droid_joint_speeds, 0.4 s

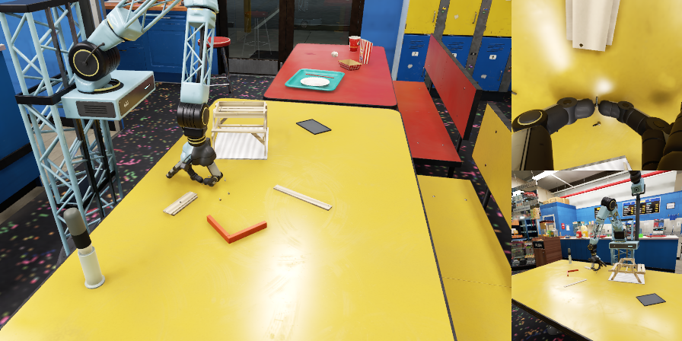R joints -1 48 -32 131 76 33 103, 469 -165 5, 0 17 -99, -95 32 6, 4, tips 0 -15 158, 30 125 157, 0 12 160, -30 124 157. Torso joints 510. Base. Camera 826 -1326 729, -12 86 -49, 99 14 -1

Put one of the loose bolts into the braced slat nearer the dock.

[0.00, 0.00, 0.00, 0.00, 0.00, 0.00, 0.00, 1.00, 0.000, 0.012, 0.000, 0.000, 0.000, 0.000, 0.000, -0.013, 0.000, 0.000, 0.000, 0.000, 0.000, 0.000, 0.000, 0.000]
